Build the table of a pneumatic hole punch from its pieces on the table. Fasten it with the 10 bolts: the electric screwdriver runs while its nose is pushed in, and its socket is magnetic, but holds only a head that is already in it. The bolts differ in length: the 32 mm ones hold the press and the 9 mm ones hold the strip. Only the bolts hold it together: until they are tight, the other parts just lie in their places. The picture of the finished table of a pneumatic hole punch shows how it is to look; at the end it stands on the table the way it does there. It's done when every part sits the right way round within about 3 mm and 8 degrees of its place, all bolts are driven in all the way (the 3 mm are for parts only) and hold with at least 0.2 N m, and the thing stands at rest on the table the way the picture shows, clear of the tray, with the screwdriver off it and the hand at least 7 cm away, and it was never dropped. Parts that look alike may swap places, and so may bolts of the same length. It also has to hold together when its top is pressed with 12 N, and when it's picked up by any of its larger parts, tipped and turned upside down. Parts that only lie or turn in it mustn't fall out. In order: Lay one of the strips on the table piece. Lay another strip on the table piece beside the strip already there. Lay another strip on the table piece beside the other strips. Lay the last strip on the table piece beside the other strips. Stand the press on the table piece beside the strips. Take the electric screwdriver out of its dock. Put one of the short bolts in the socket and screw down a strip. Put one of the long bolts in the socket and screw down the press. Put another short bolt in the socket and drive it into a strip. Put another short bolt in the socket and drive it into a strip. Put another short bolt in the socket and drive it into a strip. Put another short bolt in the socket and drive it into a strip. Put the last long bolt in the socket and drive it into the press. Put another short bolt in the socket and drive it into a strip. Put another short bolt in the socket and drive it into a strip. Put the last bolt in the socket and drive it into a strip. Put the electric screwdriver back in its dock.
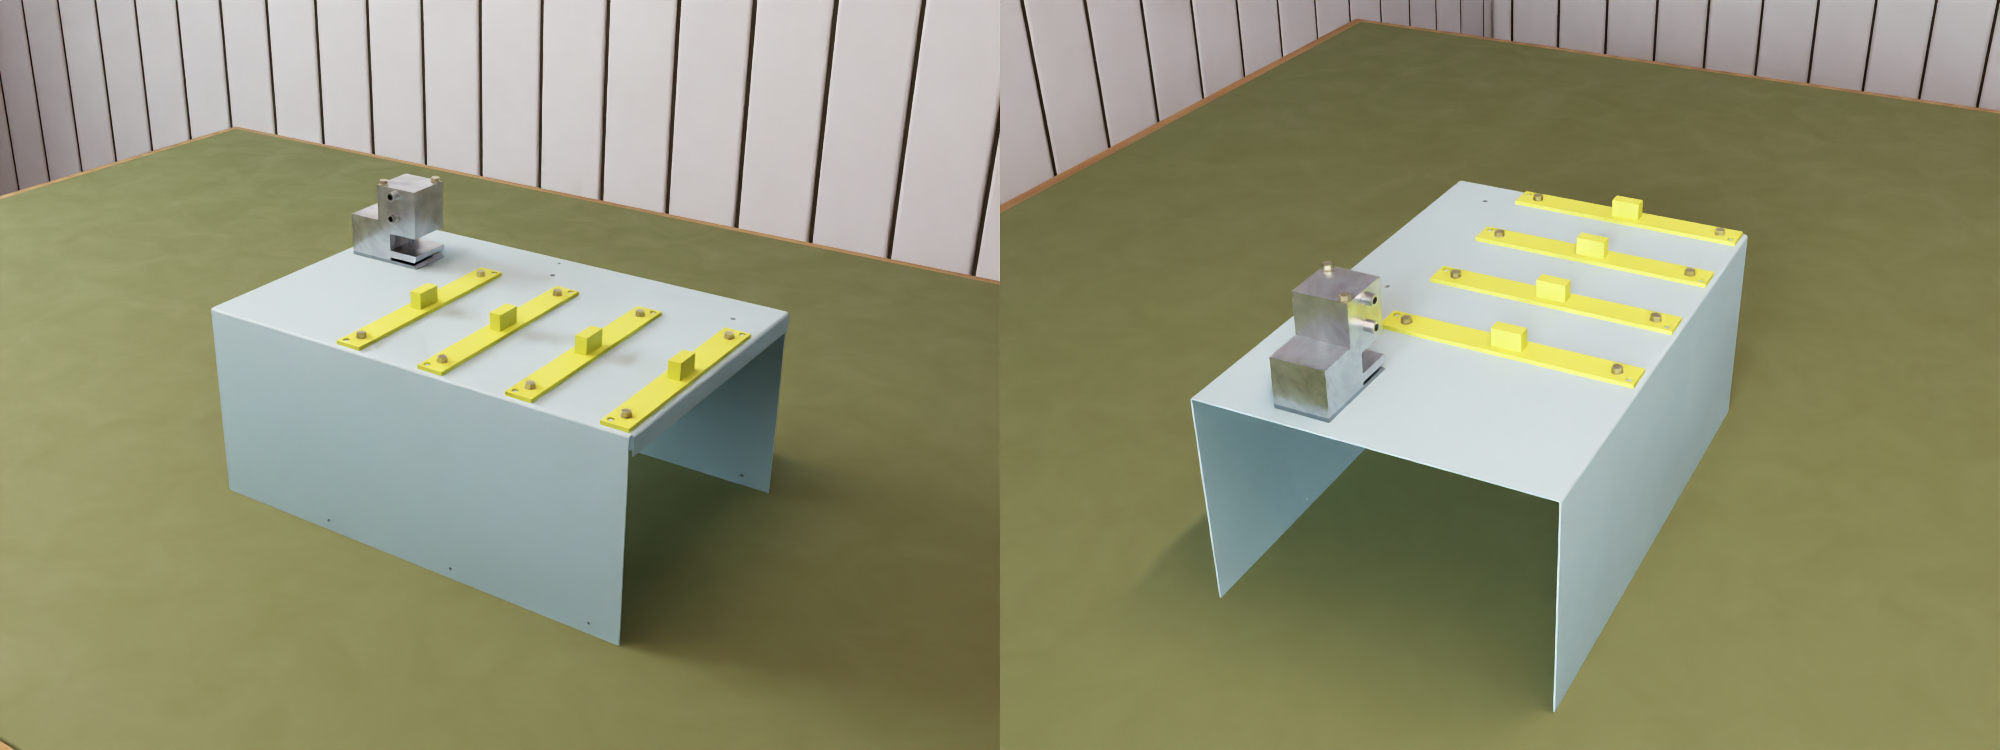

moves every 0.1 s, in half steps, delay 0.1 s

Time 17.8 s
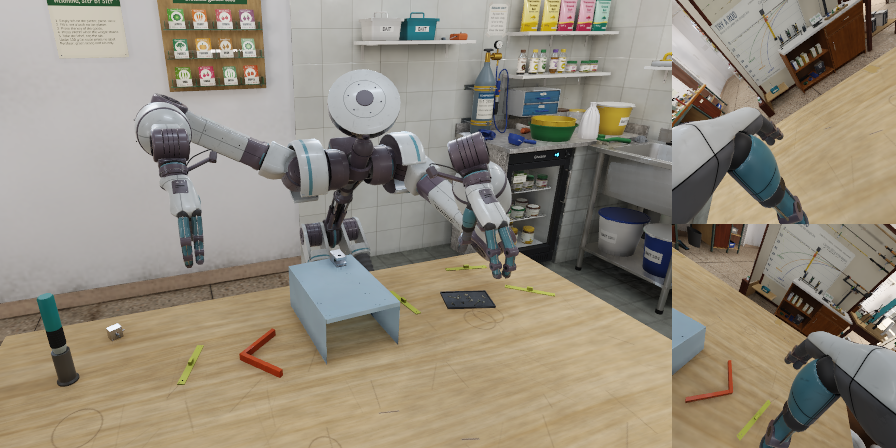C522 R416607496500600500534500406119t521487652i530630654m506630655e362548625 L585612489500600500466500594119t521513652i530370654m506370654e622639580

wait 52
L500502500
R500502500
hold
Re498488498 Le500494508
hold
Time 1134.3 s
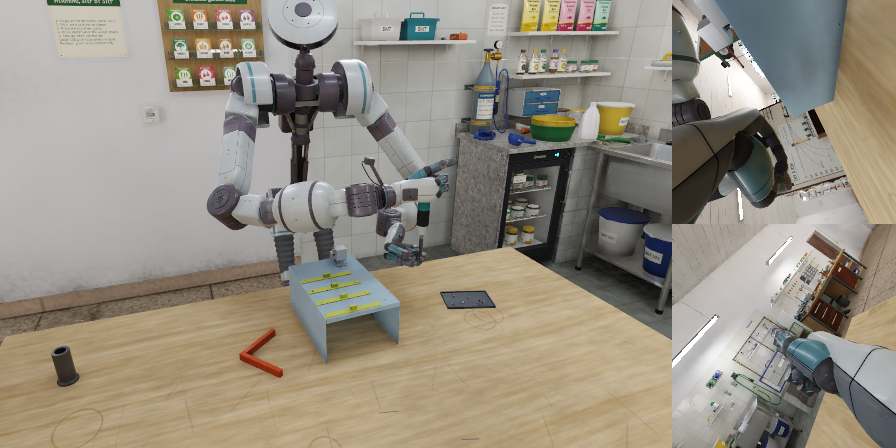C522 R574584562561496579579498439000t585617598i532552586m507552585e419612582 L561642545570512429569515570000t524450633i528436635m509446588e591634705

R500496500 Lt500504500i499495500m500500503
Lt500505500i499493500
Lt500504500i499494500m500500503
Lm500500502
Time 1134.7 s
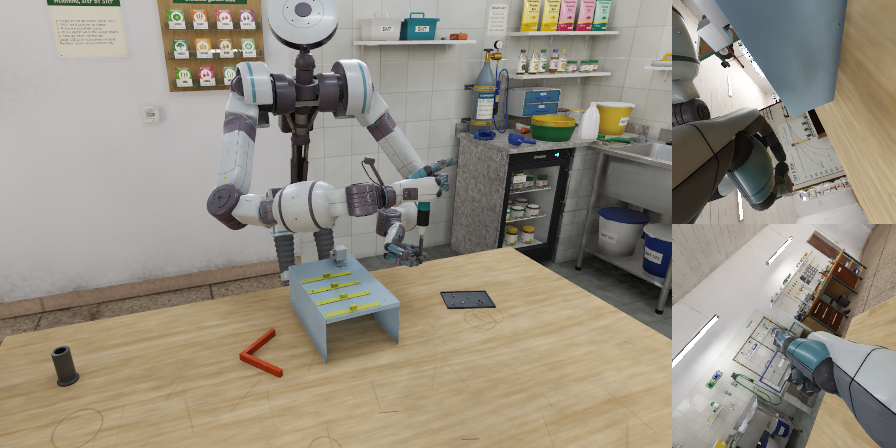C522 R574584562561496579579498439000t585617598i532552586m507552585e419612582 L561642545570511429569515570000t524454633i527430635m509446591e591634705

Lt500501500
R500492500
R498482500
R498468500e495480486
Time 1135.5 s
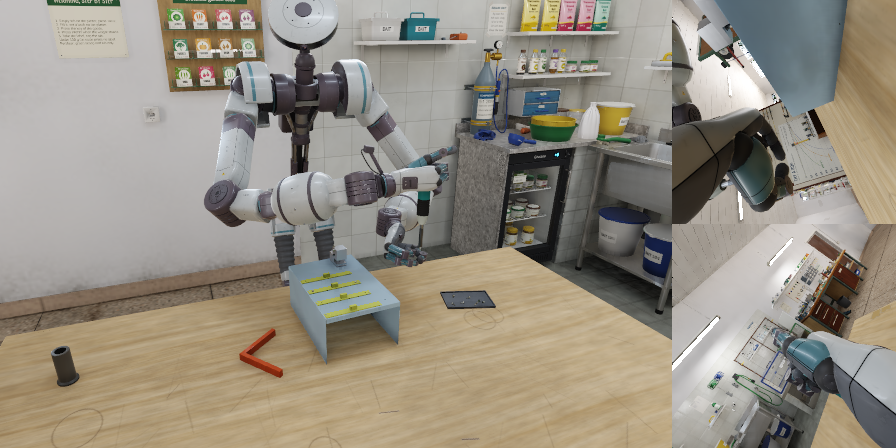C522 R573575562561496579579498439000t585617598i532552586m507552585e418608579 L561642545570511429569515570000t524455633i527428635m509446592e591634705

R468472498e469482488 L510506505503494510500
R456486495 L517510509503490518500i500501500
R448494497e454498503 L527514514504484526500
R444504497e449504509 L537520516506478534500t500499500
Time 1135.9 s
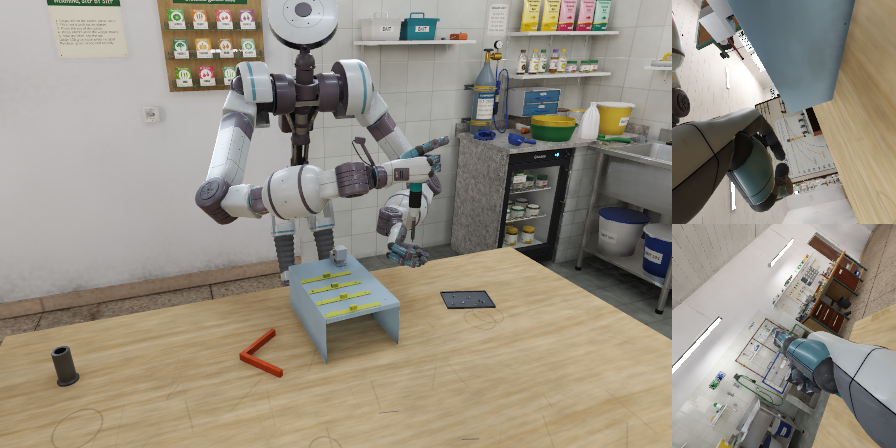C522 R566570561561497579579498439000t585617598i532552586m507551585e412605577 L564644546571519433564520574000t524455633i527428635m509446592e590634706

R442506499498498500500e449506511 L545522517508474541500
R442508497 L553526517509472547500
R442510495e449506513 L555530519511470549500
R442508495 L557528521511470549500
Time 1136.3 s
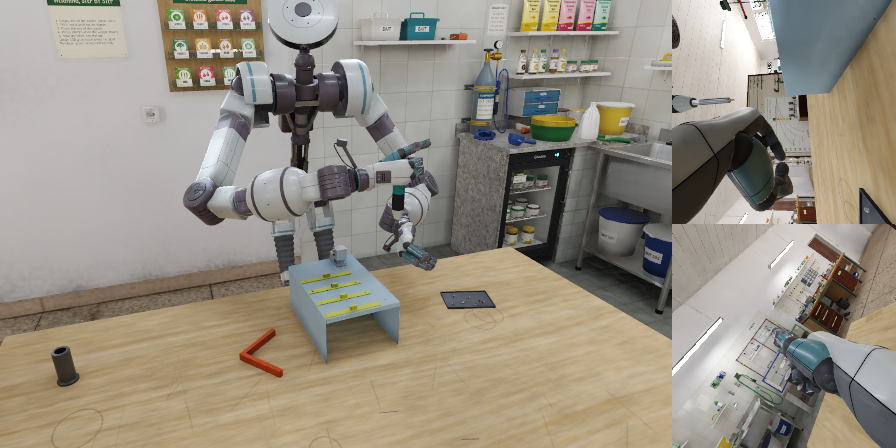C522 R555572561561497579579498439000t585617598i532552586m507551585e402607579 L574650550573544447542531585000t524454633i527428635m509446592e588636708

R440508496e449504515 L557526521509468549500
R440510498e449504517 L557528521509468551500
R440510498e449504517 L557530521509470551500
R442508497e451502517 L559530521509470549500
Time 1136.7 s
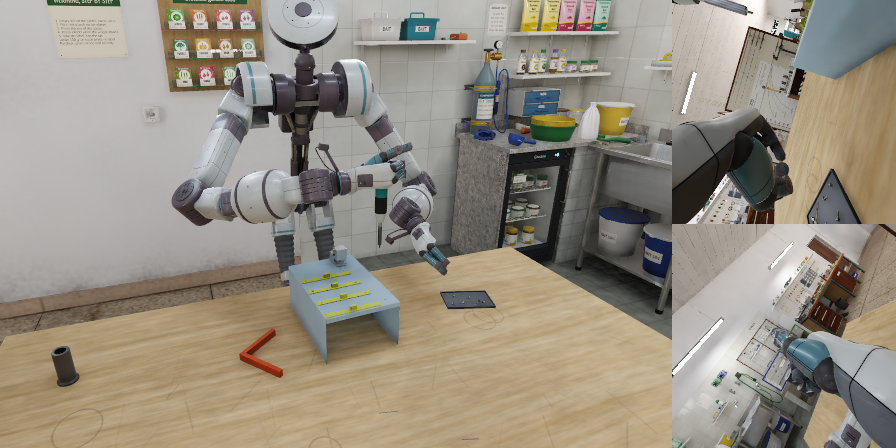C522 R543574560561497579579498439000t585617598i532552586m507551585e392608583 L585658555561571466511535593000t524454633i527428635m509446592e586637708

R444508497e453500517 L559530522511470549500
R444508497e455500517 L559530520511470549500
R446514495e457502519 L561530520509470549500
R450522499500498500500e461506522 L559534520509470549500
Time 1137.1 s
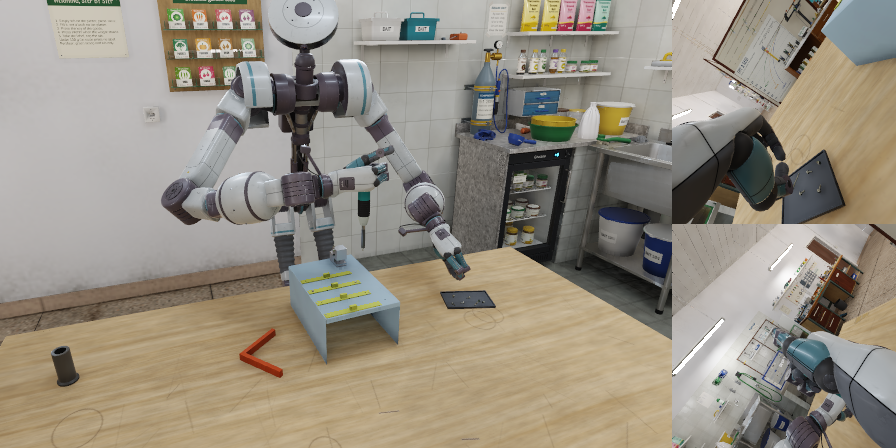C522 R531576559561497579579498439000t585617598i532552586m507551585e383609587 L596665560538591482481527594000t524454633i527428635m509446592e587637708

R454524499 L557532517509472547500
R464534500 L551536515508476541500
R472540498e483514521 L541540514506480532500
R482542499498500500500e489514517 L527538512505484524500
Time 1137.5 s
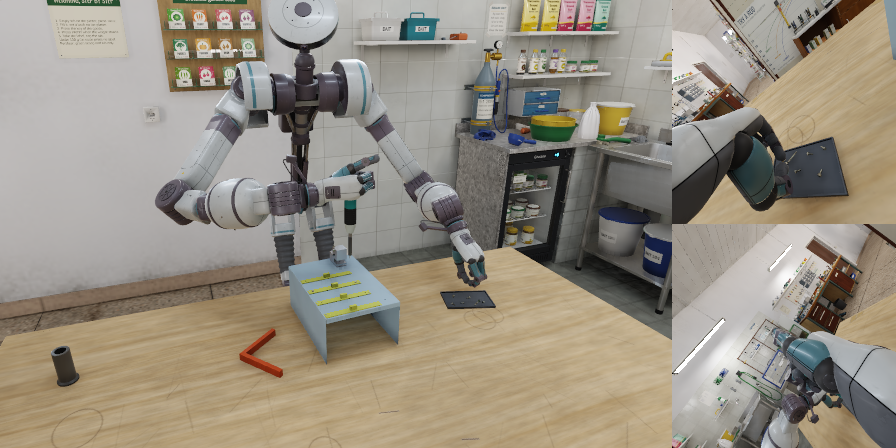C522 R523582559561496579579498439000t585617598i532552586m507551585e376611592 L605673564511599492458512590000t524454633i527428635m509446592e588636707

R488536499 L516532507503490516500
R494526500 L508524502504494508500
R496516500 L504516500
R498510500 L502508500
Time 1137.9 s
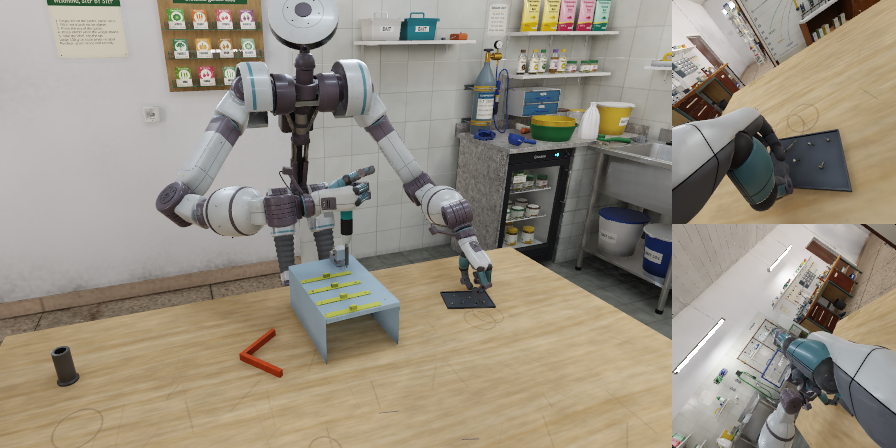C522 R520589559561495579579497439000t585617598i532552586m507551585e374615595 L608679565501600495451505587000t524454633i527428635m509446592e587637706

hold
hold
R500498500 L500500500
hold
hold
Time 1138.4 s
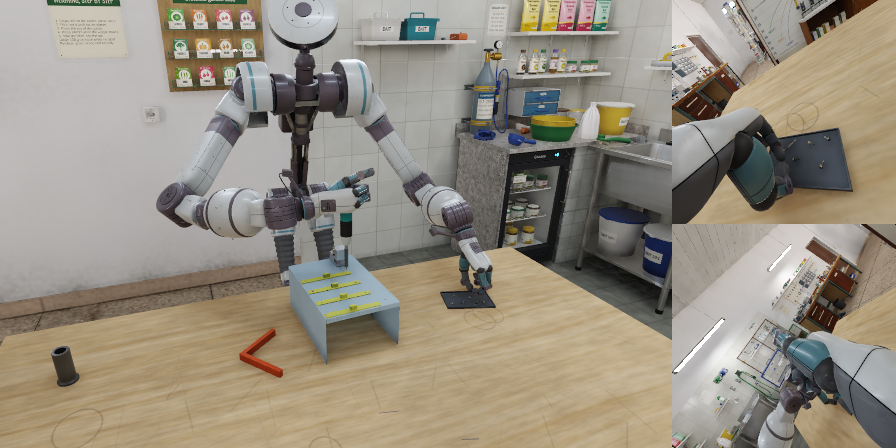C522 R520590559561495579579497439000t585617598i532552586m507551585e374615596 L608679565501600495451505587000t524454633i527428635m509446592e586637706

hold
hold
hold
hold
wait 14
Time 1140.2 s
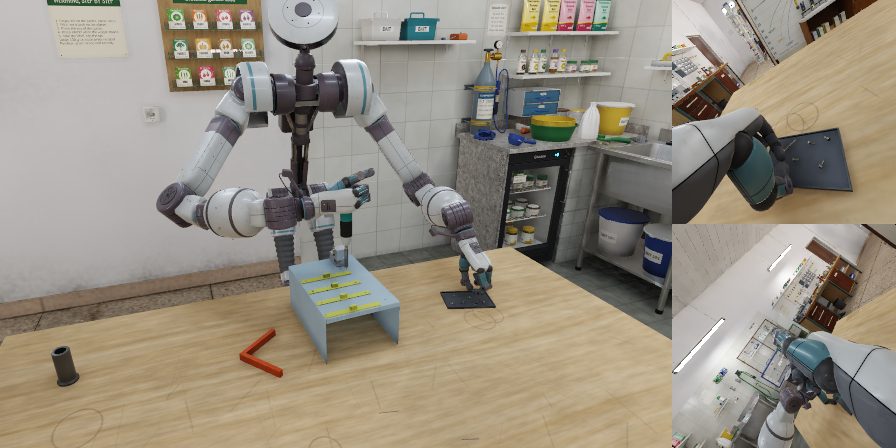C522 R520590558561495579579497439000t585617598i532552586m507551585e374615596 L608680565501600495451505587000t524454633i527428635m509446592e586637706

hold
hold
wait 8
R502500500
R502504500
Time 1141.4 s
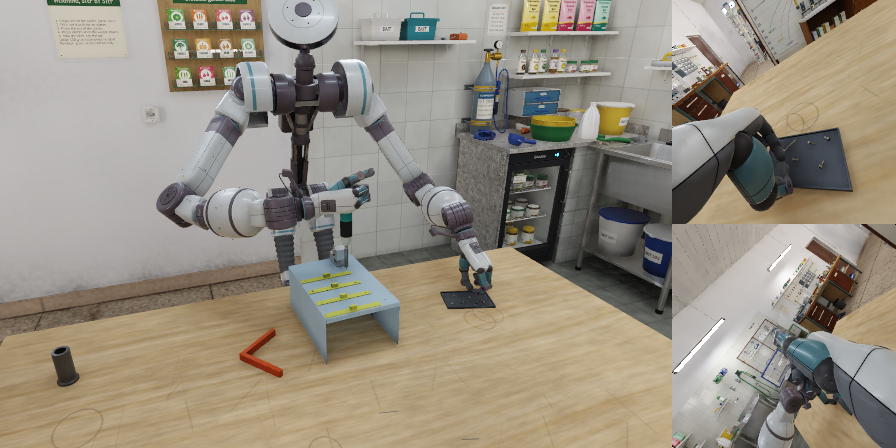C522 R520590558561495579579497439000t585617598i532552586m507551585e374615596 L608680565501600495451505587000t524454633i527428635m509446592e586637706

R502508500
R500510502
R500508502
R500506500
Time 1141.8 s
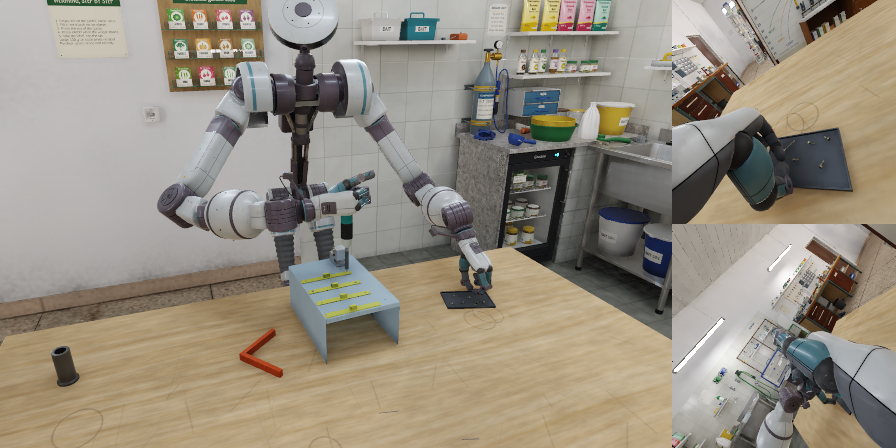C522 R520592558561495579579497439000t585617598i532552586m507551585e375616596 L608680565501600495451505587000t524454633i527428635m509446592e586637706

R500504500
R500504500
hold
hold
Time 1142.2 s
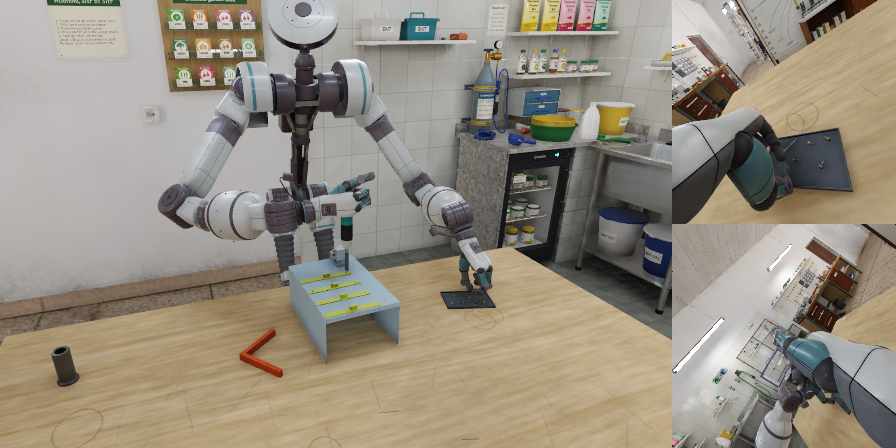C522 R520593558561496579579497439000t585617598i532552586m507551585e375616596 L608679565501600495451505587000t524454633i527428635m509446592e586637706

R498502500
hold
R500502500
Ri500501493
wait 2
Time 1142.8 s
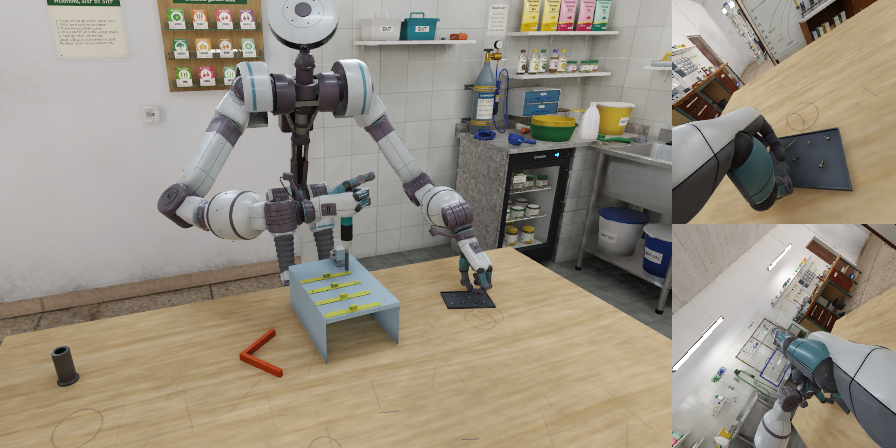C522 R520593559561497579579497439000t585617598i532552586m507551585e375616596 L608680566501600495451505587000t524454633i527428635m509446592e586637706

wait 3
R500498498
R500494498
R500492498
R500492500
R500492502
hold
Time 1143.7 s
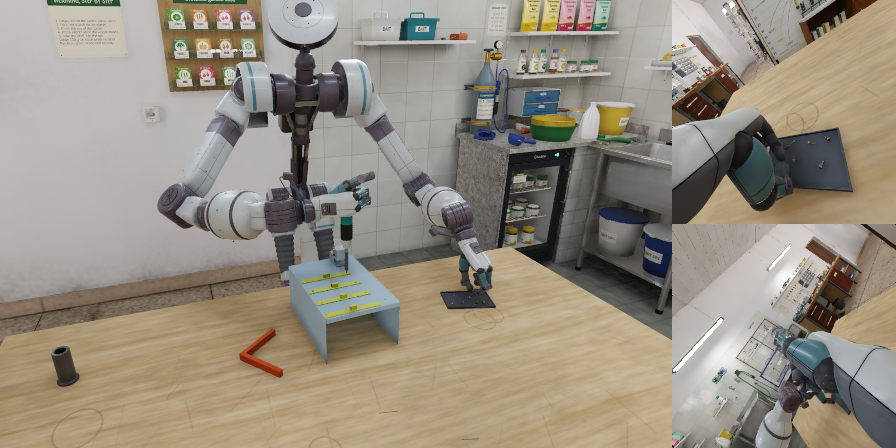C522 R520592558561496579579497439000t585617598i532552586m507551585e375616596 L608680565501600495451505587000t524454633i527428635m509446592e586637706

R500496500
hold
hold
hold
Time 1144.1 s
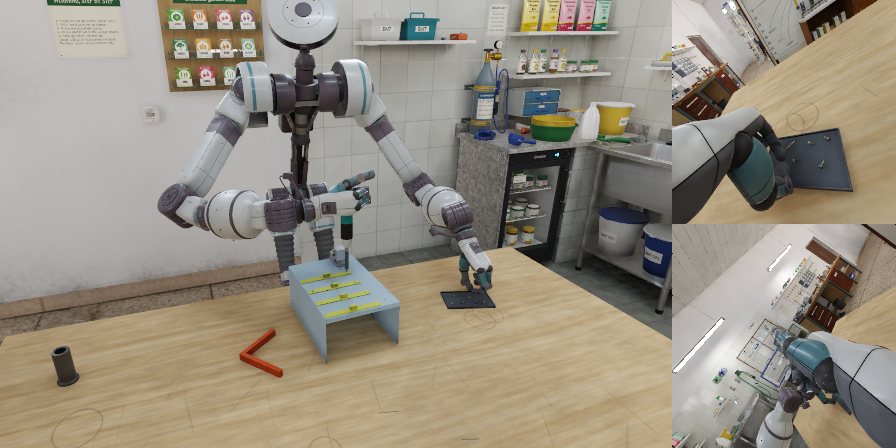C522 R520592558561495579579497439000t585617598i532552586m507551585e375616596 L608679565501600495451505587000t524454633i527428635m509446592e586637706

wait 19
R500500502
R500502504
Re496496498
R500502502
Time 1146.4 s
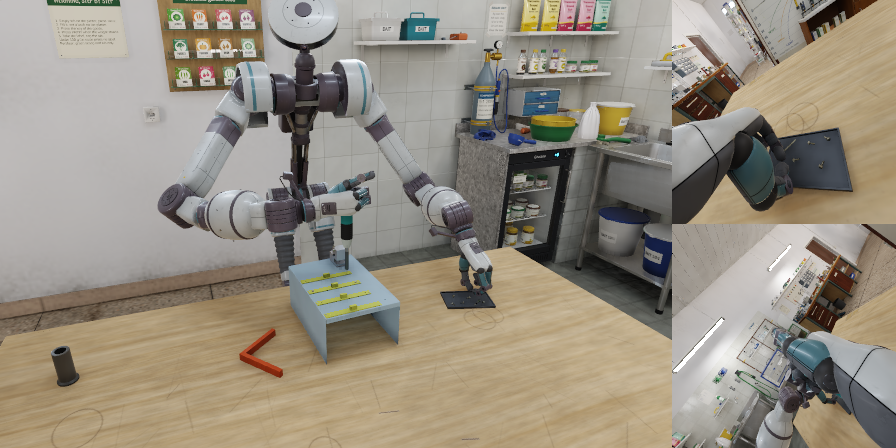C522 R520592559561495579579497439000t585617598i532552586m507551585e375616596 L608680565501600495451505587000t524454633i527428635m509446592e586637706

R500502500
R500504500
R500502502
hold
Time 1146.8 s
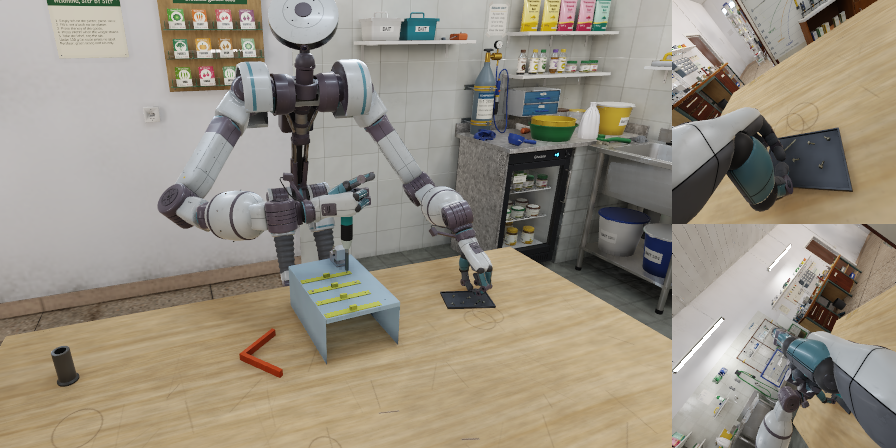C522 R520593559561495579579497439000t585617598i532552586m507551585e375616596 L608680565501600495451505587000t524454633i527428635m509446592e586637706

hold
R500500500
hold
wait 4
R500500500
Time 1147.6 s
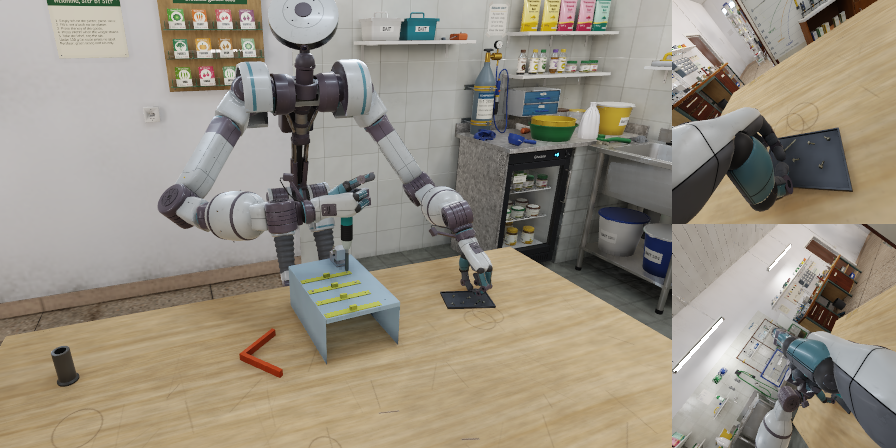C522 R520593559561495579579497439000t585617598i532552586m507551585e375617597 L608680565501600495451505587000t524454633i527428635m509446592e586637706

R500504500
R500506500
R500506500
R500504500
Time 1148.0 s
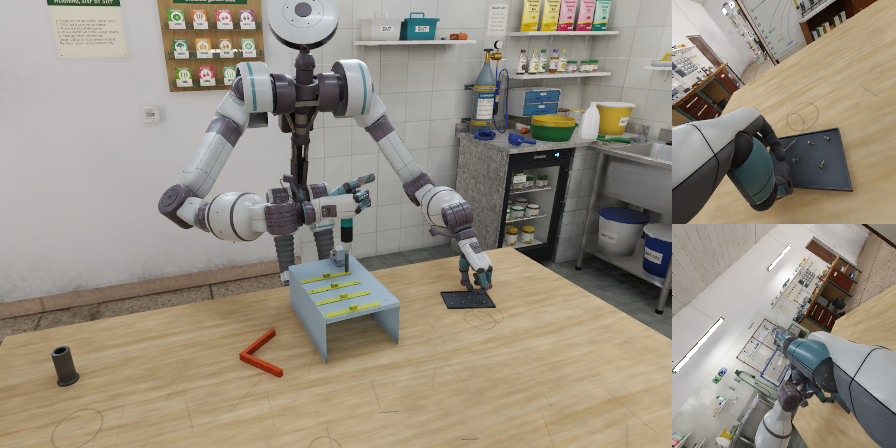C522 R521594559561495579579497439000t585617598i532552586m507551585e375617597 L608680565501600495451505587000t524454633i527428635m509446592e586637706

R500506500
R500506500
R500506500
Rm500502493
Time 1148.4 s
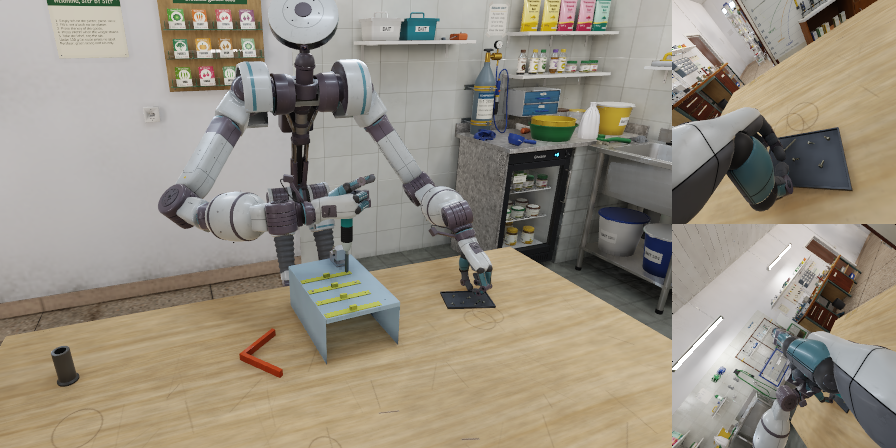C522 R521594559561497579579497439000t585617598i532552586m507551585e375617597 L608680566501600495451505587000t524454633i527428635m509446592e586637706

hold
R500506500
hold
hold
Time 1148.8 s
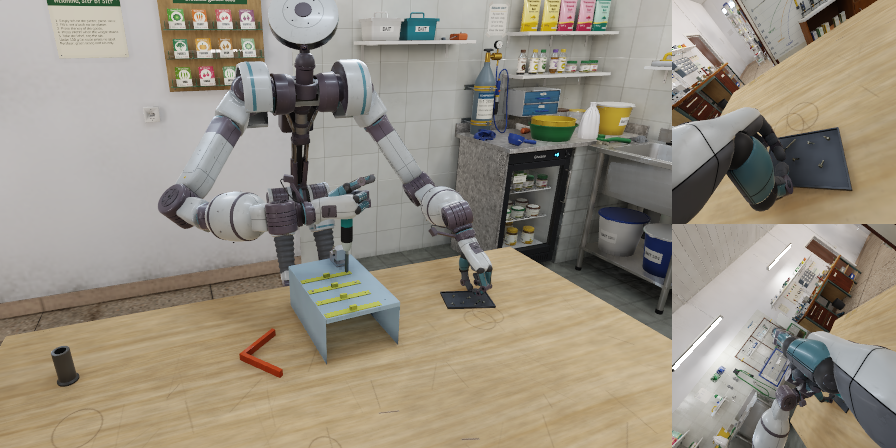C522 R521595559561497579579497439000t585617598i532552586m507551585e375617597 L608680566501600495451505587000t524454633i527428635m509446592e586637706

hold
R500506498
hold
hold
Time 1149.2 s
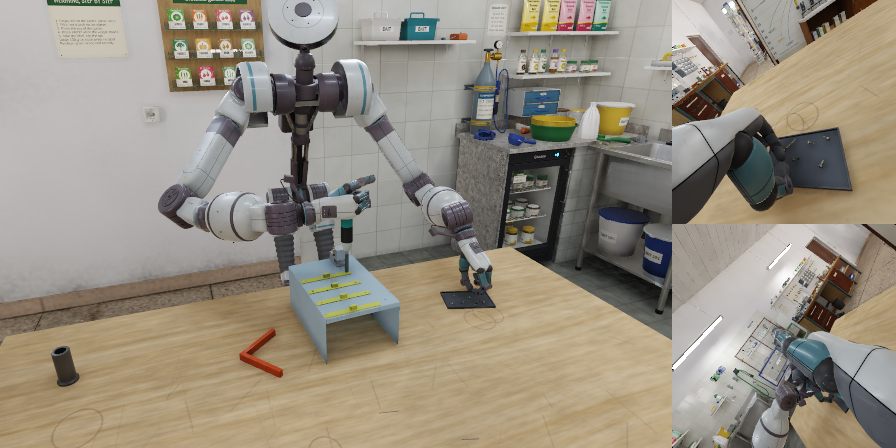C522 R521595559561497579579497439000t585617598i532552586m507551585e375617597 L608680566501600495451505587000t524454633i527428635m509446592e586637706

hold
R498506498
hold
hold
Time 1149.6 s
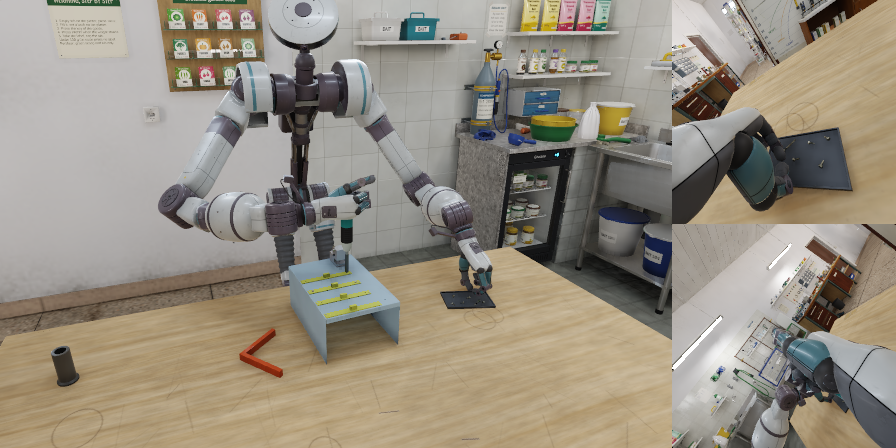C522 R521595559561497579579497439000t585617598i532552586m507551585e375617597 L608680566501600495451505587000t524454633i527428635m509446592e586637706

R500506500
hold
R500506498
R500506498
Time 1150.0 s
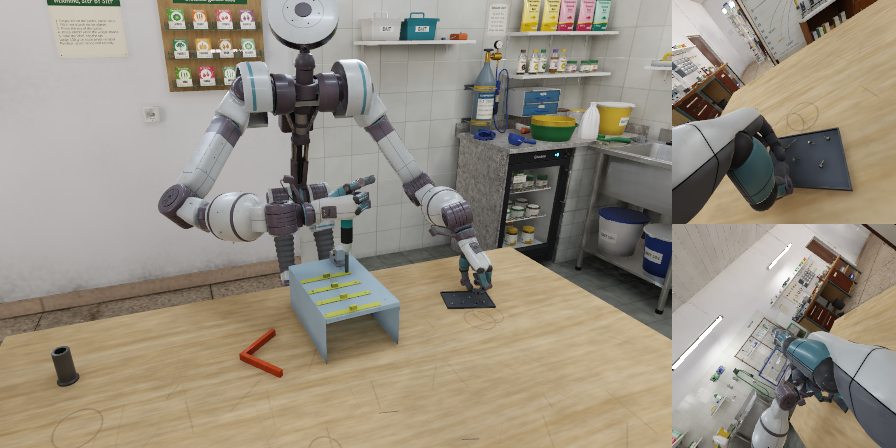C522 R521595559561497579579497439000t585617598i532552586m507551585e375617597 L608679566501600495451505587000t524454633i527428635m509446592e586637706

hold
hold
R500508498
hold
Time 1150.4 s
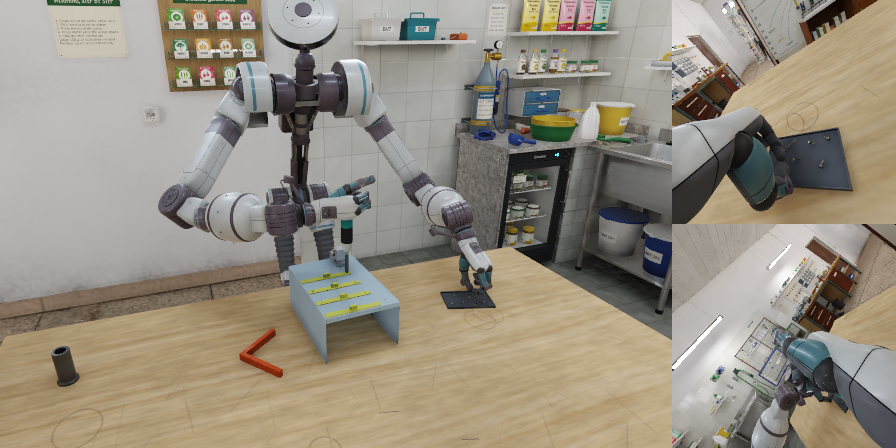C522 R521596559561497579579497439000t585617598i532552586m507551585e375617597 L608679566501600495451505587000t524454633i527428635m509446592e586637706

hold
hold
hold
hold
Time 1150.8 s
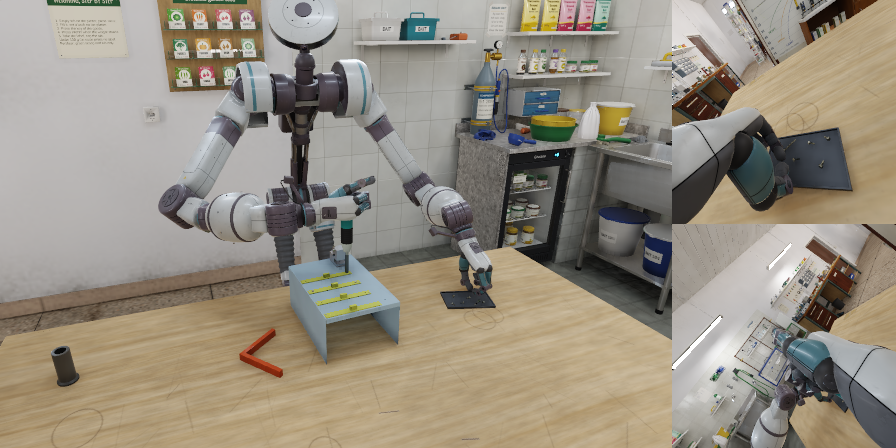C522 R521596559561497579579497439000t585617598i532552586m507551585e375617597 L608679566501600495451505587000t524454633i527428635m509446592e586637706

hold
hold
R498508498
hold
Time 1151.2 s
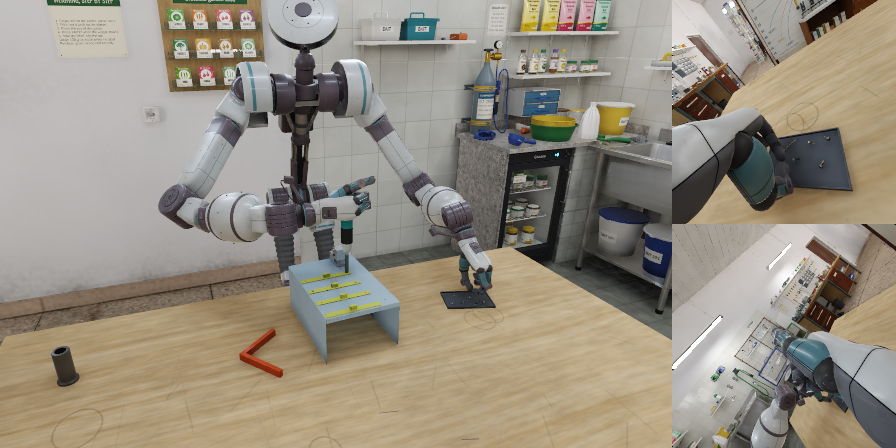C522 R521596559561497579579497439000t585617598i532552586m507551585e375617597 L608679566501600495451505587000t524454633i527428635m509446592e586637706

hold
hold
hold
hold
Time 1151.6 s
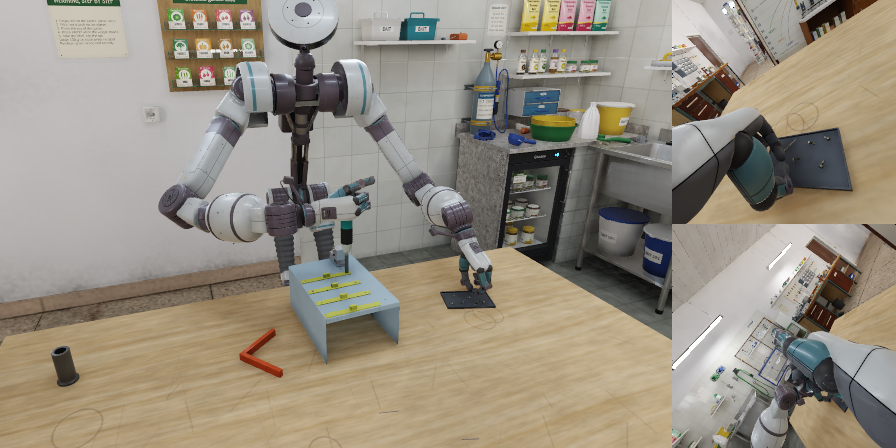C522 R520596559560498580580497440000t585617598i532551585m507551585e375617597 L608679566501600495451505587000t524454633i527428635m509446592e586637706

Ri500502493m500502492
R500506500
hold
hold
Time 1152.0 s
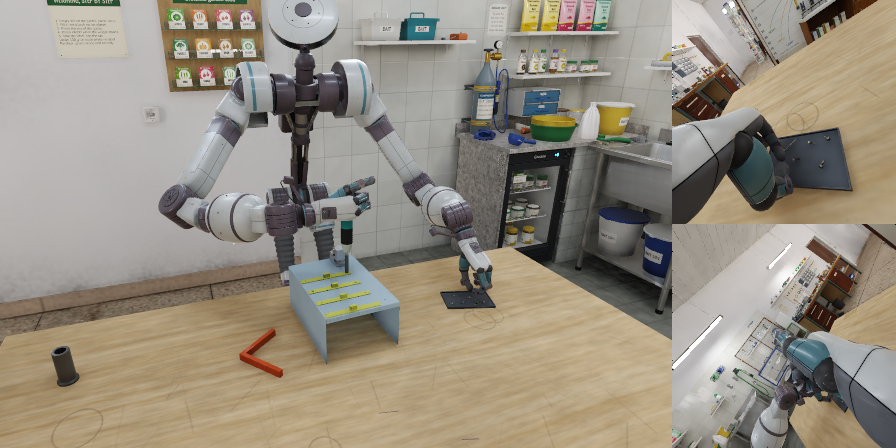C522 R521596559561498580579497439000t585617598i532551585m507551585e375617597 L608679566501600495451505587000t524454633i527428635m509446592e586637706

Re641650617
hold
R498516496
R494510494
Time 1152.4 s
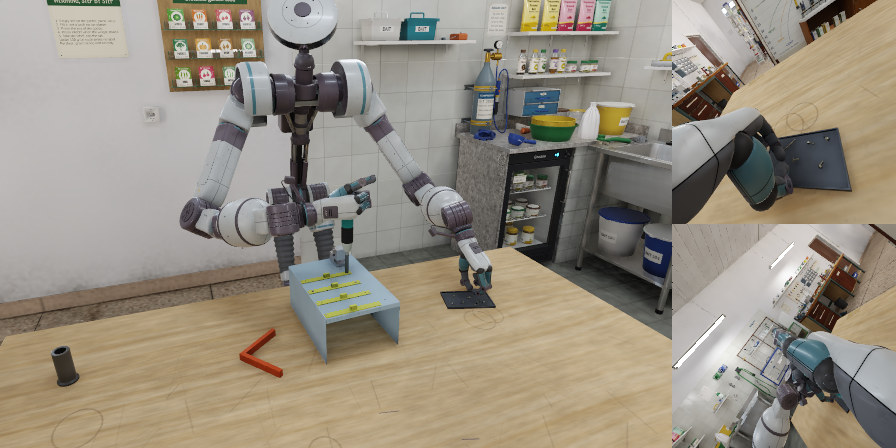C522 R521596559561497580579496439000t585617598i531551585m507551584e387631606 L608680565501600495451505587000t524454633i527428635m509446592e586637706

hold
Ri501502493 L496502498500500500500
R500508496
R502508498
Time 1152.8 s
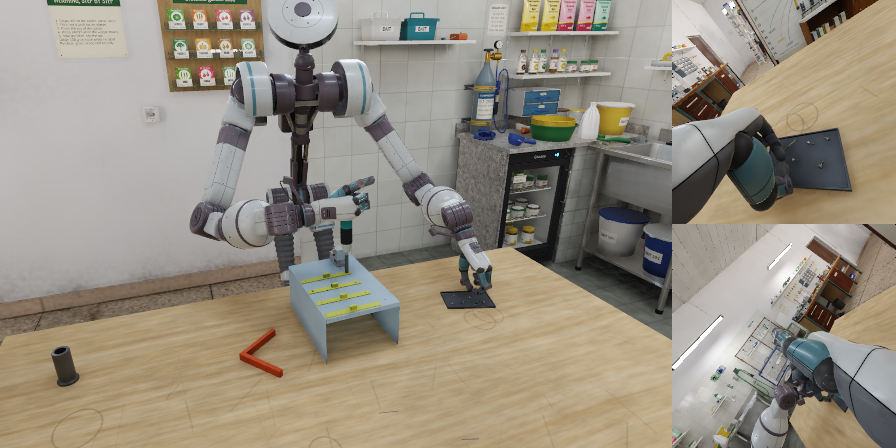C522 R520596559561497580579497439000t585617598i532551585m507551585e393636611 L608679565501600495451505587000t524454633i527428635m509446592e586637706

hold
hold
hold
hold
